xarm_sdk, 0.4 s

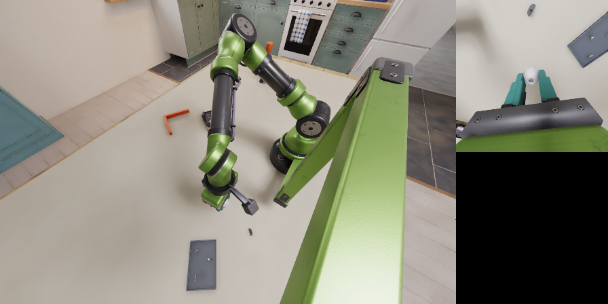R 119 324 842, 0 0 -100, -6 100 0, 29. Camera 21 439 1297, 33 -49 -81, -83 -56 0
arm.set_servo_cartesian([118.5, 324.1, 841.8, -179.7, -0.2, -176.8])
arm.set_gripper_position(258)

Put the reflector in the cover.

arm.set_servo_cartesian([180.8, 242.2, 846.0, -178.9, -0.3, -166.8])
arm.set_gripper_position(233)
